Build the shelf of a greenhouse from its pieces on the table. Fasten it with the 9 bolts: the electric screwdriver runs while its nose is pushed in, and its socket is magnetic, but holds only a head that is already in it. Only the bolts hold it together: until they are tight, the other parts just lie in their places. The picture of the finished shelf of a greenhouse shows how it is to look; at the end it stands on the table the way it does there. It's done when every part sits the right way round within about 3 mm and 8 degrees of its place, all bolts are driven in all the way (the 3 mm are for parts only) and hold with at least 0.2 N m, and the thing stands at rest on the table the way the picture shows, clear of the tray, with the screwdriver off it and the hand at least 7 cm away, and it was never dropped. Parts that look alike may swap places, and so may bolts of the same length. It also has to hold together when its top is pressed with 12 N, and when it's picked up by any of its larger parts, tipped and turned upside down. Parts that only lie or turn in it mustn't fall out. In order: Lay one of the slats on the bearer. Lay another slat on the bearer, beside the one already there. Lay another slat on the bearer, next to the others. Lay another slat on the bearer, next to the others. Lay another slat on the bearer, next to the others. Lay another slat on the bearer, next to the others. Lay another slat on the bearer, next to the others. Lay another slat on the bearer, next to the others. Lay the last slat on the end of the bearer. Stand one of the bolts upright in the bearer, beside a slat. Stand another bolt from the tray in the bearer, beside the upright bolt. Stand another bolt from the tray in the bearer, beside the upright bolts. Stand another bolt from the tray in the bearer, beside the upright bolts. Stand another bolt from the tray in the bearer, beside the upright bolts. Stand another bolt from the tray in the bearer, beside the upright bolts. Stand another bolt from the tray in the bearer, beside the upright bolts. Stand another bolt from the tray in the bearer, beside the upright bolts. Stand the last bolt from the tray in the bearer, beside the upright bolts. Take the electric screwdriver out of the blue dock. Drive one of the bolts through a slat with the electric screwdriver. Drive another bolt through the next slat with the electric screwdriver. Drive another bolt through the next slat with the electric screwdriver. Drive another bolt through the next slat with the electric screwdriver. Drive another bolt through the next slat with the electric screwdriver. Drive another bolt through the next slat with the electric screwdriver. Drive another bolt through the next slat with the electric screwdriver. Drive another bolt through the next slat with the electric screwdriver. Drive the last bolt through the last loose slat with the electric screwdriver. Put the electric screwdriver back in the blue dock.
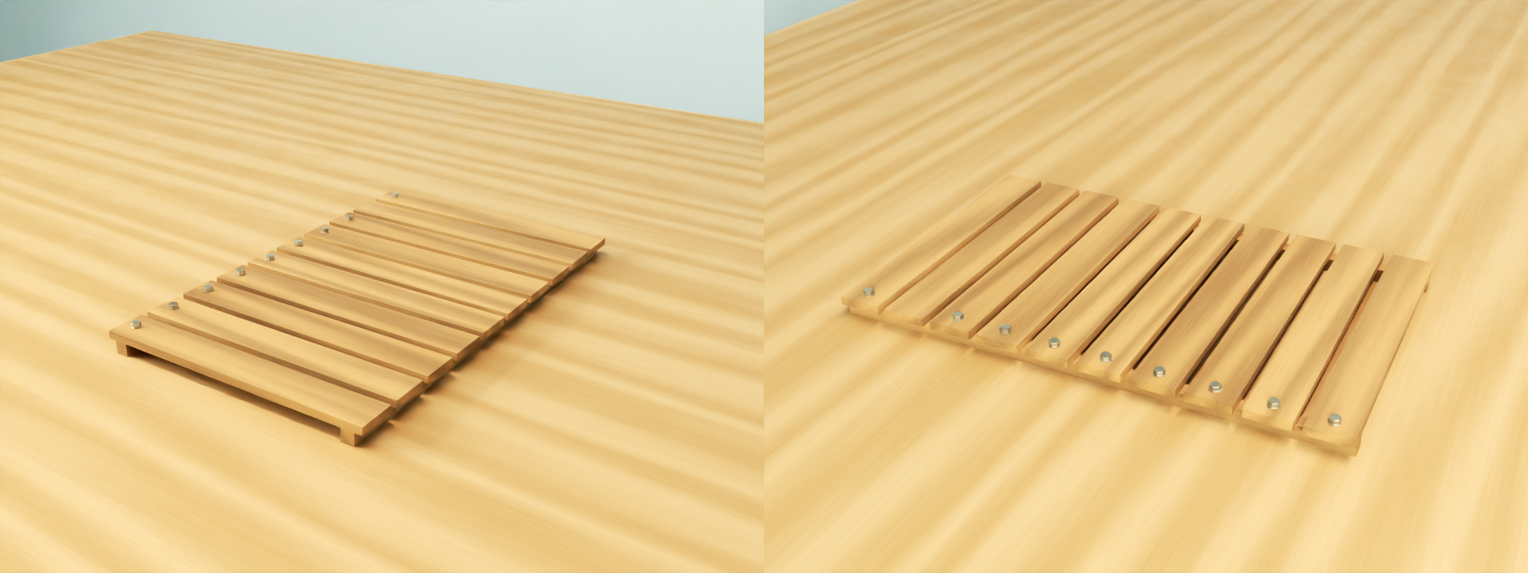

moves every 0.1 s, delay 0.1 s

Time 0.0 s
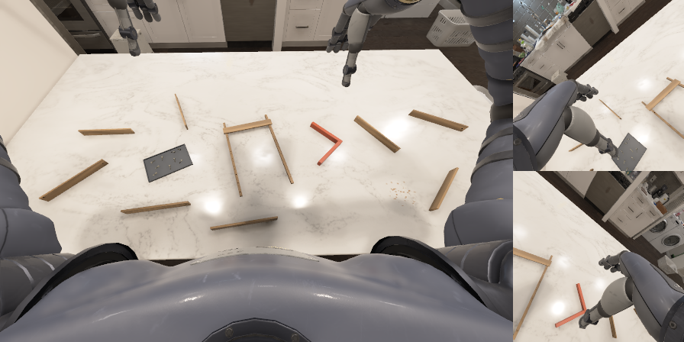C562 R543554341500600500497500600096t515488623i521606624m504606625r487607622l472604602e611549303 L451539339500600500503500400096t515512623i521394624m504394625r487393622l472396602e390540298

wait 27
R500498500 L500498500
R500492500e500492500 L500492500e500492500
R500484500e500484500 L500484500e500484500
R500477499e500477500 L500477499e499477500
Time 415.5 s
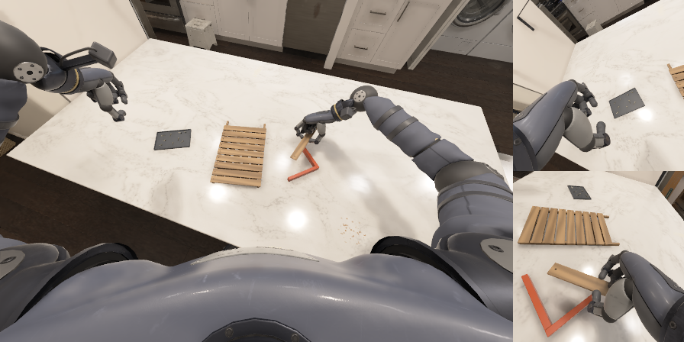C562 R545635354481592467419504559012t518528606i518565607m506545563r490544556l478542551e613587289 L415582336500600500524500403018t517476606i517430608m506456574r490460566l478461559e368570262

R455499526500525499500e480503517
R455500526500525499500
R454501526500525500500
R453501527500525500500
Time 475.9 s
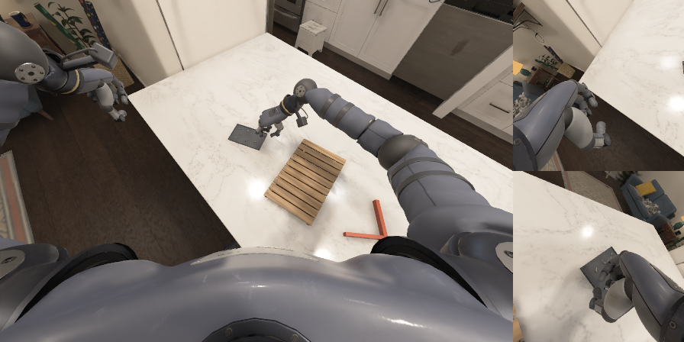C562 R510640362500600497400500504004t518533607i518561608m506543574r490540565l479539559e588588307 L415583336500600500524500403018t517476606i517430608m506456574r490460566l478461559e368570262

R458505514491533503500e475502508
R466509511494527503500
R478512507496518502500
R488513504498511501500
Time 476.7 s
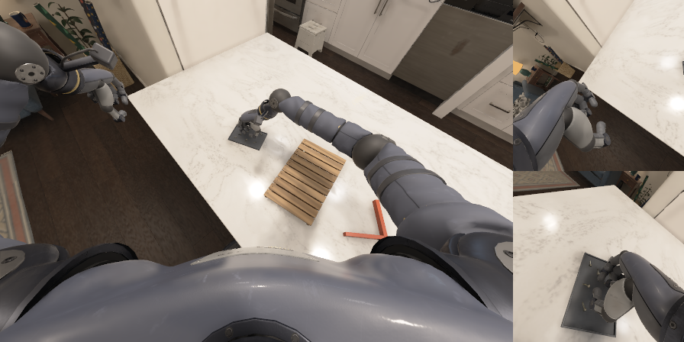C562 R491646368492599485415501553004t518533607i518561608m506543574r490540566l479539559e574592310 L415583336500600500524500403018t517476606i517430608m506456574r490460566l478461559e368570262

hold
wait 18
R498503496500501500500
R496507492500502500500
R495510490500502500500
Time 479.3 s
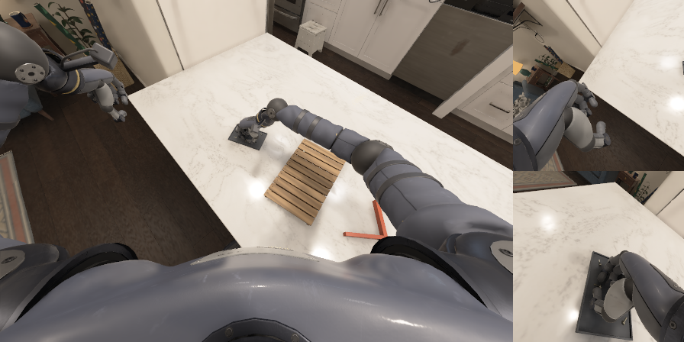C562 R489651364490598486417500555004t518533607i518561608m506543574r490540566l479539559e574595308 L415583336500600500524500403018t517476606i517430608m506456574r490460566l478461559e368570262

R500503499
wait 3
Rt500501500i500499500
Rt500503499i500497499m500500499r500500499l500500499
Rt501505498i501495498m500500497r500500497l500500497
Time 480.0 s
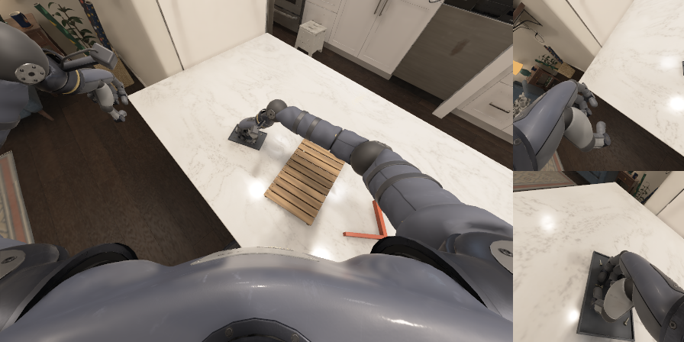C562 R488652364490598486417500555003t518534606i518560607m506543574r490540566l479539559e574595308 L415583336500600500524500403018t517476606i517430608m506456574r490460566l478461559e368570262

Rt501506498i501495498m500500497l501500497
Rm500500497r500500497
Ri500497499m500500497r500500497l501501498
Rt500502500m500500497l500500498
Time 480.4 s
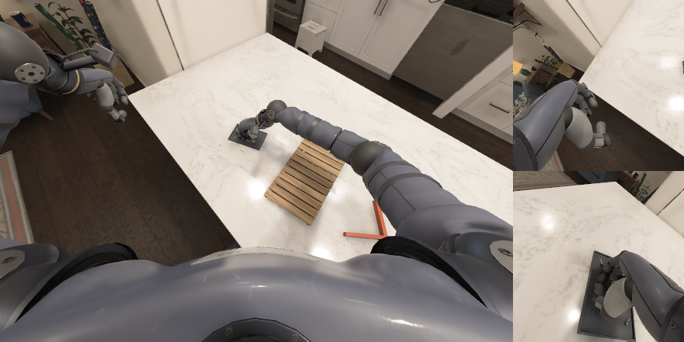C562 R488652364490598486417500555000t519540604i519555605m506543570r490540562l479540556e574595308 L415583336500600500524500403018t517476606i517430608m506456574r490460566l478461559e368570262

Ri500498500m500500497r500500497l500500498
Rt499502500i500498500m500500497l500500498
Rt500503499i501497499m500500497r500501497l500501498
Rm500500497l500501498
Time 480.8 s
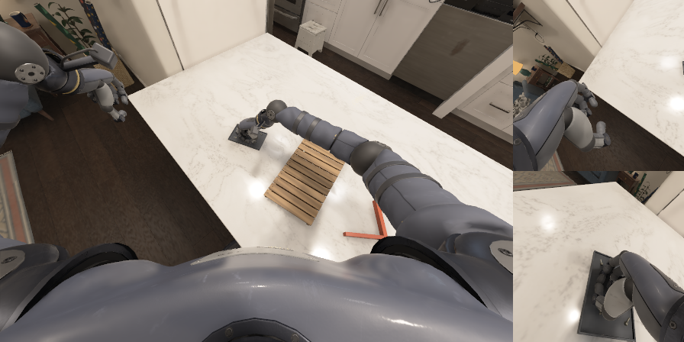C562 R488652364490598486417500555000t518540604i519554606m506543566r491540559l479540553e574595308 L415583336500600500524500403018t517476606i517430608m506456574r490460566l478461559e368570262

Ri500496499m500501498
Rm500501498r499501499l500501499
Rt500504499r499501499l500501499
R501499500m500501499
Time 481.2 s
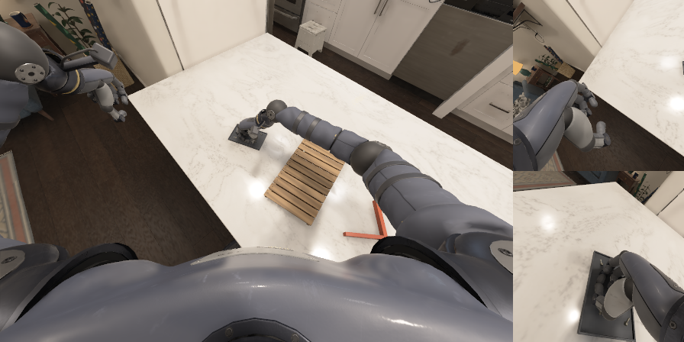C562 R488652364490598486417500555000t518540605i519554606m506544563r490542557l478541552e574595308 L415583336500600500524500403018t517476606i517430608m506456574r490460566l478461559e369570262

R501497500r500501499
R500494500t501505498i501496498
R500490500i501495498r500501499
R500487501
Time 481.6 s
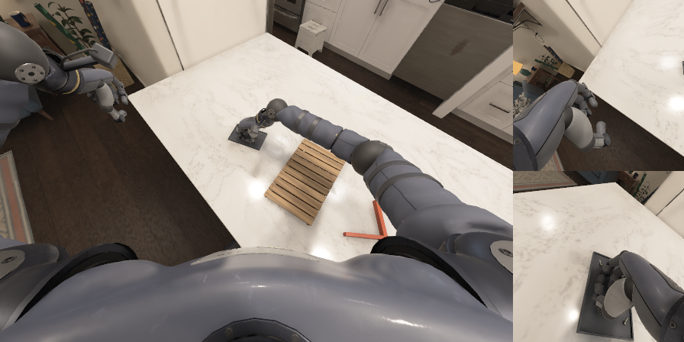C562 R489650364490598486417500555000t518541605i519554607m506545563r490542556l478542551e574595308 L415583336500600500524500403018t517476606i517430608m506456574r490460566l478461559e368570262

R500487501
hold
R501498500
hold
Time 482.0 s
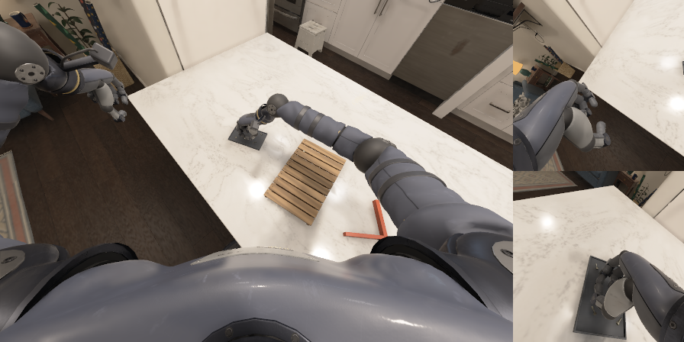C562 R489646364490599486417500555000t518541605i519553607m506545563r490543556l478542551e575593309 L415583336500600500524500403018t517476606i517430608m506456574r490460566l478461559e368570262

hold
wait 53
R500499500
R500495500
R502491499500499499500
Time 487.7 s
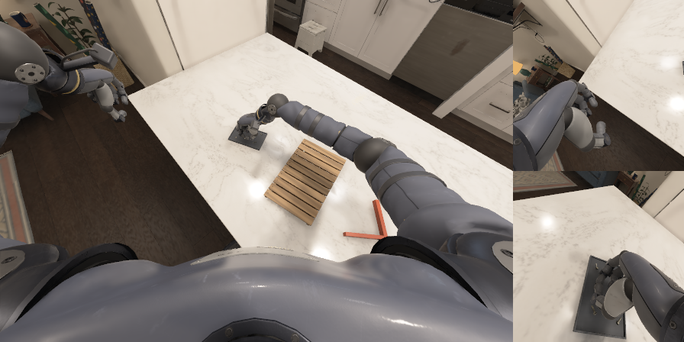C562 R489646364490598486417500555000t518541605i519553607m506545563r490543556l478542551e575593308 L415583336500600500524500403018t517476606i517430608m506456574r490460566l478461559e368570262

R507488497502495498500
R514487495504490498500
R524488493507483497500
R533492491510476496500
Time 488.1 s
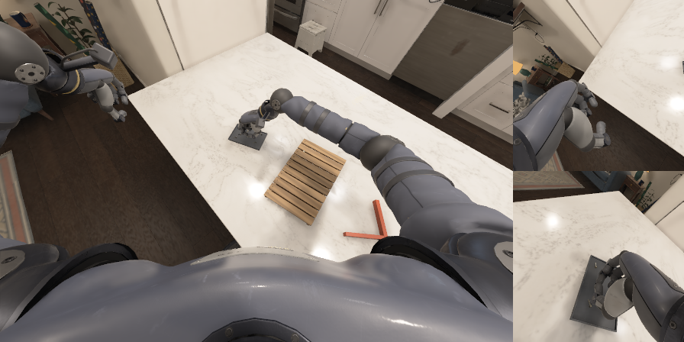C562 R493641363494599489411500546000t518541605i519553607m506545563r490543556l478542551e579591309 L415583336500600500524500403018t517476606i517430608m506456574r490460566l478461559e369570262

R539496488511472496500
R541499486512471497500e533493488
R543500485513470498500
R544500485513470500500
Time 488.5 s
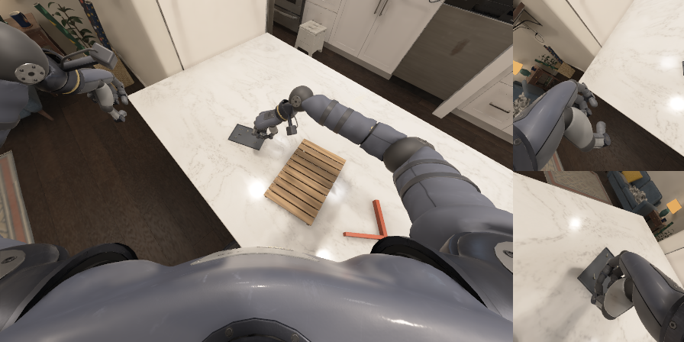C562 R510640359501600506400500507000t518541605i519553607m506545563r490543556l478542551e591589305 L415583336500600500524500403018t517476606i517430608m506456574r490460566l478461559e368570262

R544500486513470502500
R543501487513470503500
R544503488512470504500
R545503488511470505500
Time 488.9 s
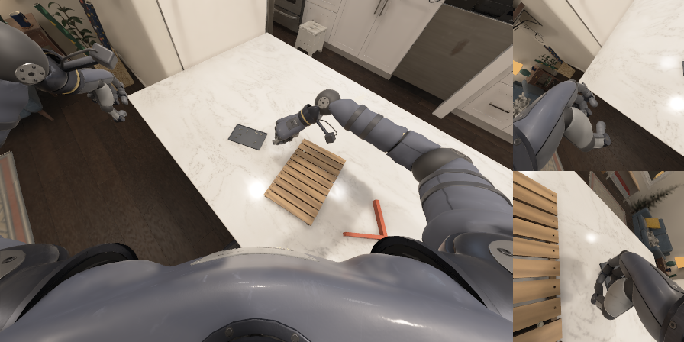C562 R528639354491596525407500464000t518541605i519553607m506545563r490543556l478542551e605587297 L415583336500600500524500403018t517476606i517430608m506456574r490460566l478461559e368570262

R544504489511470507500
R542505489510472508500
R537507490507475507500
R530509492506480506500e507498493
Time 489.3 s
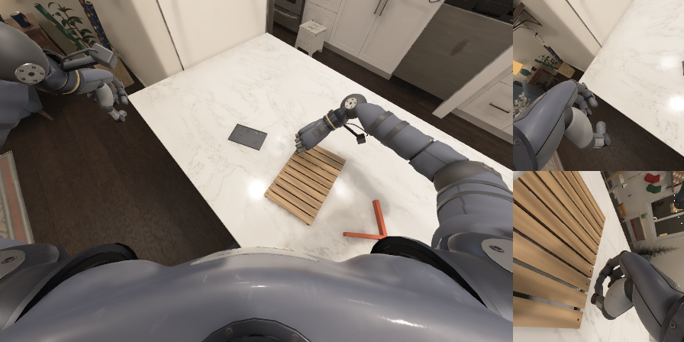C562 R545641349469590531430500429000t518541605i519553607m506545563r490543556l478542551e613587288 L415583336500600500524500403018t517476606i517430608m506456574r490460566l478461559e368570262

R519512495503487504500
R510512498501494502500
R503510499
R500506500
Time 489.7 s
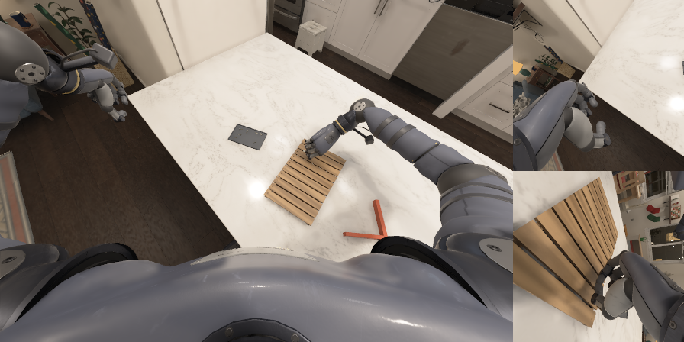C562 R552645347459587529442500418000t518541605i519553607m506545563r490543556l478542551e615587286 L415583336500600500524500403018t517476606i517430608m506456574r490460566l478461559e368570262

hold
hold
Ri501495497
hold
hold
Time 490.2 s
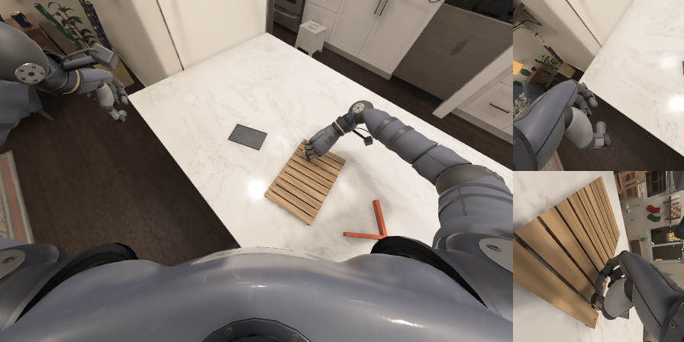C562 R552646347459587529442500419000t518541605i519553607m506545563r490543556l478542551e615588286 L415583336500600500524500403018t517476606i517430608m506456574r490460566l478461559e368570262

hold
hold
Rt502505498
hold
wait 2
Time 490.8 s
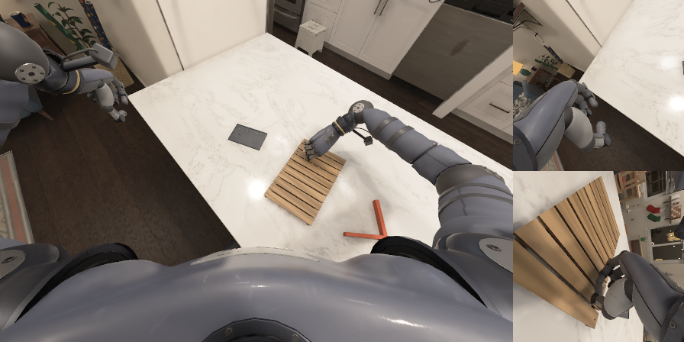C562 R552646347460587529442500419000t519541606i519553607m506545563r490543556l478542551e615588286 L415583336500600500524500403018t517476606i517430608m506456574r490460566l478461559e368570262

hold
hold
hold
hold
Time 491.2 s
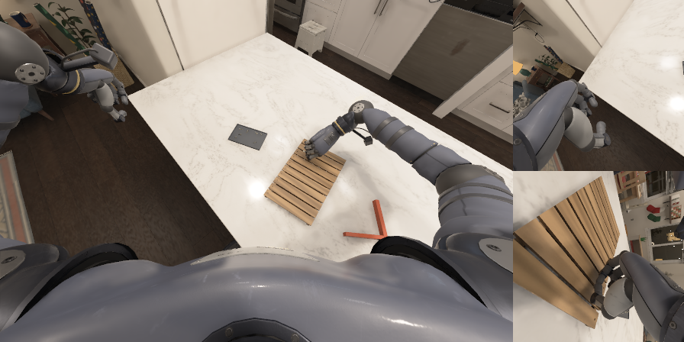C562 R552646347460587529442500419000t519541606i519553607m506545563r490543556l478542551e615588286 L415583336500600500524500403018t517476606i517430608m506456574r490460566l478461559e368570262

Rt500505497
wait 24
Rt499505497
hold
hold
hold
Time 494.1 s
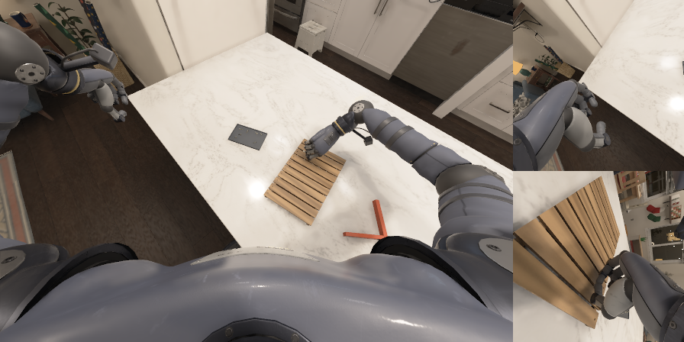C562 R552646347460587529442500419000t519541606i519553607m506545563r490543556l478542551e615588286 L415583336500600500524500403018t517476606i517430608m506456574r490460566l478461559e368570262

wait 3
R500500500500499500500
R500501500
R500502500
R500504499
